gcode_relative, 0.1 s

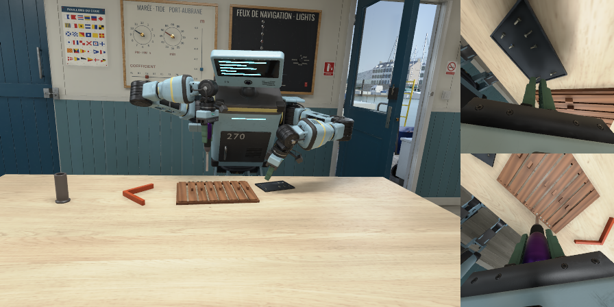R 407 -209 963, 0 0 -100, 86 -50 0, 34. L 445 53 813, -34 -23 -91, 84 -50 -19, 8. Base. Camera 1620 -242 1194, -97 11 -23, 10 99 4

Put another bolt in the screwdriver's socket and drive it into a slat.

T1 G91 G1 X0.0 Y0.0 Z0.0 A0.0 B0.0 C0.0 S0.0
T2 G91 G1 X0.2 Y9.7 Z-0.3 A-1.5 B-1.3 C-8.6 S9.0
